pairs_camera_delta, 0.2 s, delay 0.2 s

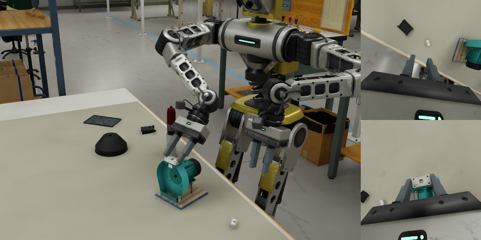R -20 109 1237, -53 82 -23, -72 -28 64, 47. L 214 125 1099, -17 96 24, -67 -29 68, 30. Base. Camera 724, 1 -93 -38

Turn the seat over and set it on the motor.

R: position x=+0 y=+6 z=+1 rotation rx=-0.1 ry=+0.0 rz=+0.1 grip=-6 | L: position x=+0 y=+0 z=+0 | base forward=+0 left=+0 turn_left=+0.0
